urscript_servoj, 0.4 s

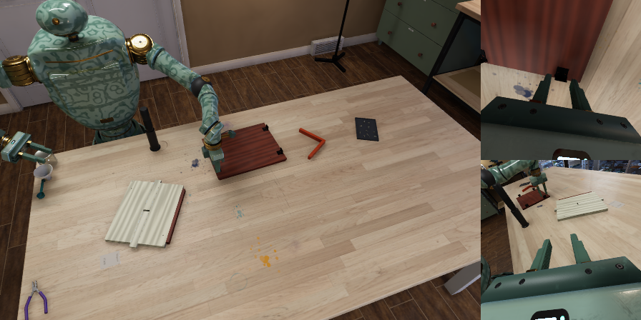R joints 114 86 -118 130 149 -24 116, 455 -201 166, 39 84 -38, 91 -42 0, 38. L joints 75 43 -49 65 104 -122 -34, 613 407 45, -1 1 -100, 100 3 -1, 36. Torso joints 211. Base. Camera 1460 238 1030, -64 21 -74, 32 95 -1
servoj([1.9835, 1.4986, -2.0530, 2.2625, 2.5941, -0.4152, 2.0215]) # right
rq_move(167) # right
servoj([1.3080, 0.7582, -0.8570, 1.1354, 1.8193, -2.1281, -0.5989]) # left
rq_move(171) # left
set_torso([0.211])
set_base([0.000, 0.000, 0.0000])

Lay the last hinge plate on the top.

servoj([1.9827, 1.4984, -2.0528, 2.2621, 2.5959, -0.4153, 2.0197]) # right
servoj([1.3607, 0.7726, -0.8688, 1.1575, 1.8957, -2.2098, -0.5347]) # left
